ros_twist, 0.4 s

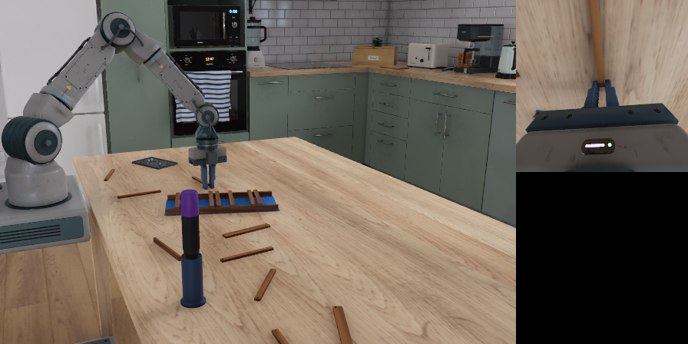R 558 101 12, 0 1 -100, 100 7 0, 11. Base. Camera 52 -1487 513, 38 89 -27, 92 -39 0

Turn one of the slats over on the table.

twist: {linear: {x: 0.000, y: 0.001, z: 0.005}, angular: {x: 0.00, y: 0.00, z: 0.00}}
gripper: {position: 0.026}
cmd_vel: {linear: {x: 0.000, y: 0.000}, angular: {z: 0.000}}
